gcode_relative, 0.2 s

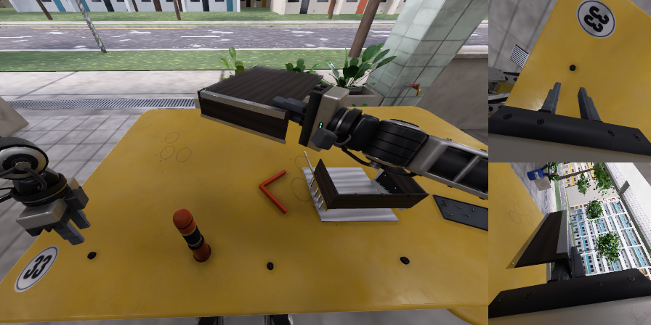R 463 -75 334, 68 73 -3, 0 4 100, 7. L 280 394 104, -20 3 -98, 90 40 -17, 34. Base. Head 0 45. Camera 121 0 498, 71 0 -71, 0 -100 0

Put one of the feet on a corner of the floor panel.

T1 G91 G1 X-1.7 Y-1.4 Z-3.2 A0.3 B-1.6 C1.4 S0.0
T2 G91 G1 X-6.7 Y7.6 Z-20.5 A-1.1 B-3.5 C-7.1 S33.8
